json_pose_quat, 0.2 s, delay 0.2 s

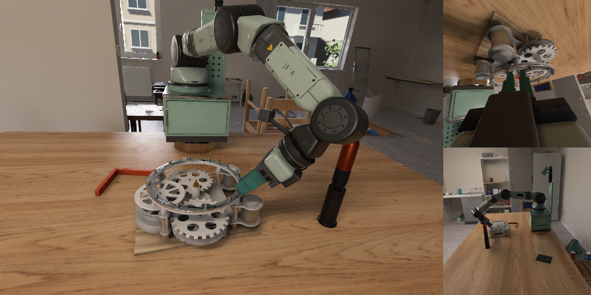R 531 78 893, -38 -53 -76, 81 -59 1, 14. Camera 930 -52 1158, -90 16 -40, 15 99 6
{"arm": {"position": [0.531, 0.078, 0.893], "rotation": [0.160, 0.837, 0.424, -0.307], "gripper": 0.014}}

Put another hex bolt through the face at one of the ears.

{"arm": {"position": [0.498, 0.106, 0.918], "rotation": [0.161, 0.833, 0.435, -0.302]}}
